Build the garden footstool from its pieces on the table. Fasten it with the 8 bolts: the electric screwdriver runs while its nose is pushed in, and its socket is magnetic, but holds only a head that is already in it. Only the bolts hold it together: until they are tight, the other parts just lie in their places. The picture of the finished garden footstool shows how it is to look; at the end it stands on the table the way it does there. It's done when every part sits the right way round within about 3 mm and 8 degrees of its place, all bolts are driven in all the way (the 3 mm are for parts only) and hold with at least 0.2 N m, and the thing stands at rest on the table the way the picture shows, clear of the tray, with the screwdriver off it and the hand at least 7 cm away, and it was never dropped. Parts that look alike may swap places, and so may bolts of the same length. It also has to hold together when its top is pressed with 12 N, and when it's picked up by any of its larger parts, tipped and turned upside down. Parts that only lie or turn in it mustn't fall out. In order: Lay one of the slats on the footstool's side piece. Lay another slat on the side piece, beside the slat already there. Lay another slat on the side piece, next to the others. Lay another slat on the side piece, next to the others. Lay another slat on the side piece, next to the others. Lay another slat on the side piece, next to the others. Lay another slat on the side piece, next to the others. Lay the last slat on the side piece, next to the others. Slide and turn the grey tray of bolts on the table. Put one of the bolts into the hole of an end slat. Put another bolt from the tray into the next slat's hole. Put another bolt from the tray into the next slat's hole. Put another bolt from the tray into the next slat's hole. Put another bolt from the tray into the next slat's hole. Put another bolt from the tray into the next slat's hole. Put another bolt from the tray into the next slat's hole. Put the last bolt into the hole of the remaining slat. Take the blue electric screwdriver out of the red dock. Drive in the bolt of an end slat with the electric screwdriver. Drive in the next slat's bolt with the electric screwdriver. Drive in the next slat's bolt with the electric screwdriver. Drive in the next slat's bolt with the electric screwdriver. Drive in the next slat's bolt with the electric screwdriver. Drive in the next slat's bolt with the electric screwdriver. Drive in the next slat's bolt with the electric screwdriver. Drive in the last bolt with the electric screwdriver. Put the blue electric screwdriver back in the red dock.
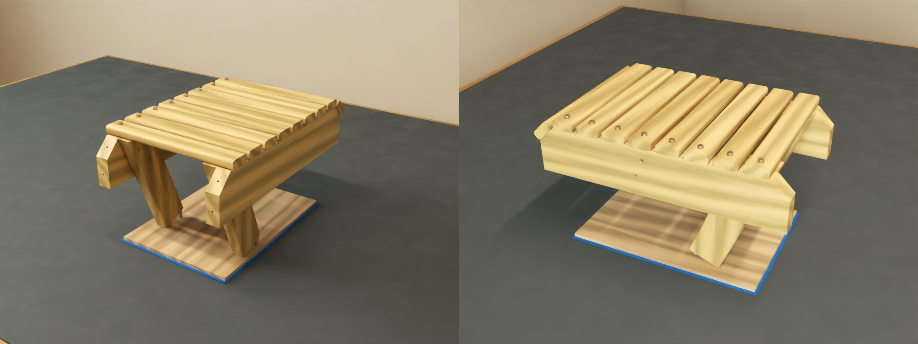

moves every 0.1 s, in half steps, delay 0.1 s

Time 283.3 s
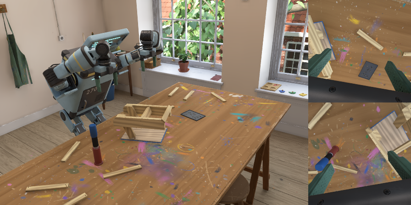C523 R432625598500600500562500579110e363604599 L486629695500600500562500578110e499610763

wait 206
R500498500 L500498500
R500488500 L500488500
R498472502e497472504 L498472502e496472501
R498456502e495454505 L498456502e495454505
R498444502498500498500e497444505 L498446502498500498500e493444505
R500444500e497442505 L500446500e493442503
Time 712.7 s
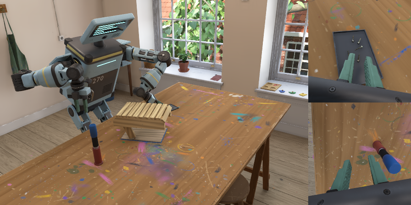C523 R400647574500600500597500475035e325605588 L508705707577561518523501403021e513626736

L512516502500502500500
L514518503
L512518502500502500500
L508516500
L504512501
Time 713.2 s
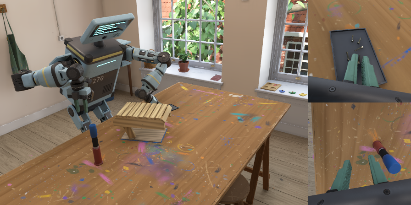C523 R400647574500600500597500475035e325605588 L510710707577561517521501402010e513628737

L502508500
L500506500
hold
L500502500
L500502500500500500490
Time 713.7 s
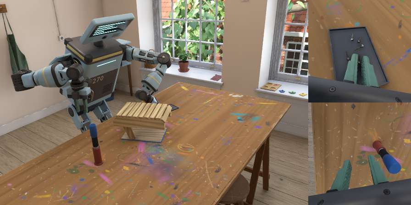C523 R400647574500600500597500475035e325605588 L511711707577561517521501402009e513628737

hold
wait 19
L500500502
L500494500500500502500
L498484498499500504500
L497472495498500508500e506470509
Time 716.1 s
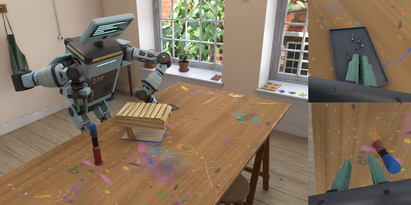C523 R400647574500600500597500475035e325605588 L510709707577562517521500402006e514627738

L497460493496500511500
L495450487494498519500
L487444481493496527500
L482438470489496533500
L476436458489496535500e504450529
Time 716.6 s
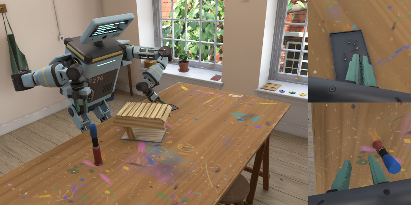C523 R400647574500600500597500475035e325605588 L508697703564575514523499403006e517615747

L473434450489496535500
L469432441489496535500
L466436436491498535500
L463436429489498535500e495472487
L462436425489496535500
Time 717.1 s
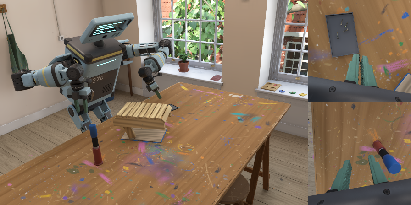C523 R400647574500600500597500475035e325605588 L500678688535593507527498404006e516605748

L460438425489496535500
L460442423489496535500
L460450423489496535500
L462456427489496535500
L463462429489498536500
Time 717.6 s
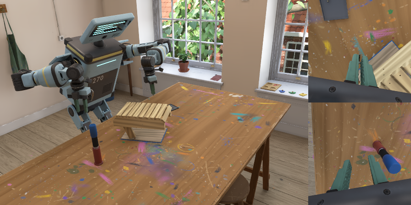C523 R400647574500600500597500475035e325605588 L488661664499600497532498405006e514604739

L462472433489498536500
L465482440489496535500e493518472
L470494447489496535500
L478504459489496533500
L482516468487496532500
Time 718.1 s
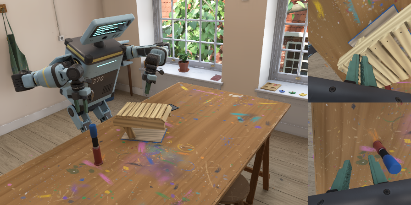C523 R400647574500600500597500475035e325606588 L479657649467593487535500406006e512611732

L486526477491496527500
L491530486494498521500
L495526493495500513500
L498518498
L500510500500500502500
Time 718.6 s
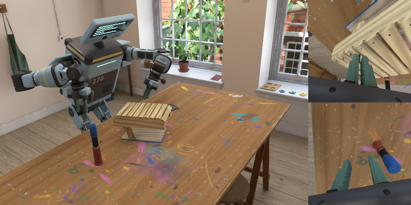C523 R400647574500600500597500475035e325606588 L477663645452586481536500407006e513620732

L500506500
hold
hold
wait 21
L502504500
L502506500
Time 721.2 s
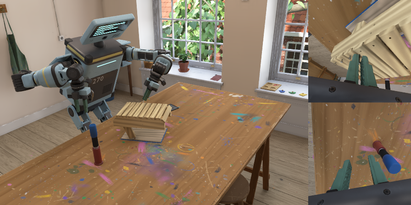C523 R400647574500600500597500475035e325606588 L477664645451585481536500407006e512621732

L502506500
L500506500
L500506500
L500506500
L500504498
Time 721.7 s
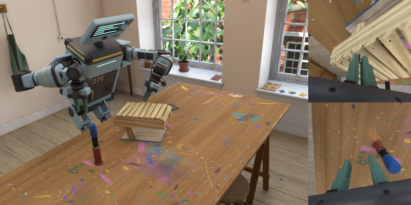C523 R400647574500600500597500475035e325606588 L477666645451585481536500407006e512621732

L500504498
L500504500
L500506500
L500504500
L500502500
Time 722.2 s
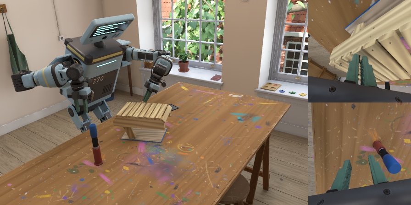C523 R400647574500600500597500475035e325606588 L477667645451585481536500407006e512622732

L500502500
hold
hold
hold
hold
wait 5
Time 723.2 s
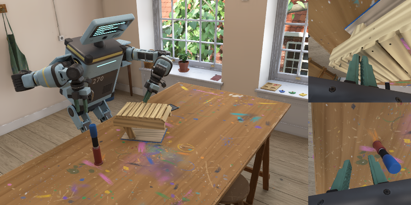C523 R400647574500600500597500475035e325606588 L477668645451585481536500407006e512622732

hold
hold
hold
hold
hold
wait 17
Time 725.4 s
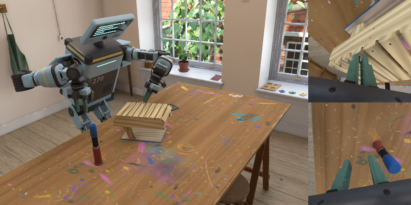C523 R400647574500600500597500475035e325606588 L477668645451585481536500407006e512622732

hold
hold
hold
hold
hold
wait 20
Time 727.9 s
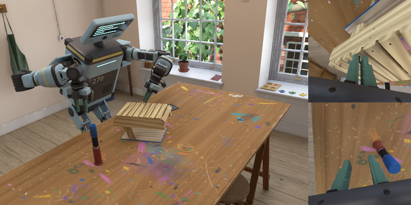C523 R400647574500600500597500475035e325606588 L477668645451585481536500407006e512622732

hold
hold
hold
L500500500500500500514
L500500500500500500507
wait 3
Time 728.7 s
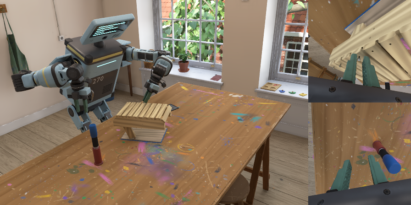C523 R400647574500600500597500475035e325606588 L477668645451585481536500407013e512622732

L502494500
L506488501
L510480500497500504500
L514476501493502505500
L521472498488504508500
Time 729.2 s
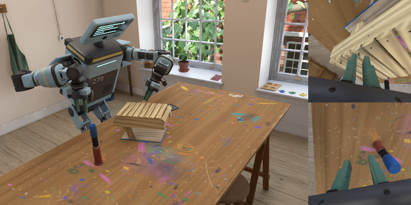C523 R400647574500600500597500475035e325606588 L479664645450584480536499407013e513621733

L526470495483504513500
L527474495476504518500
L531478496472506519500
L533482497471504521500
L533484498471500521500
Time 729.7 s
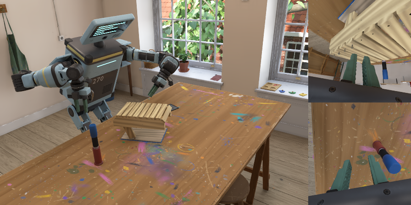C523 R400647574500600500597500475035e325606588 L487657644436568465533483407013e514627740

L534486503470496518500
L533488507470492516504
L533492511471488514500
L534496513473486515500
L535500517473482511500
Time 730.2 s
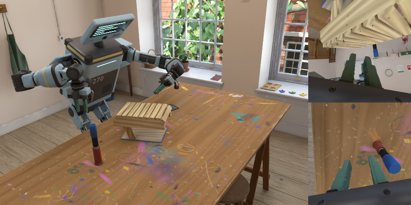C523 R400647574500600500597500475035e325606588 L497654646431545443544464418017e515638752

L537504520476476507500
L534508525481472504500
L531512529483470503503
L529516530488470498500
L528522532493468494496
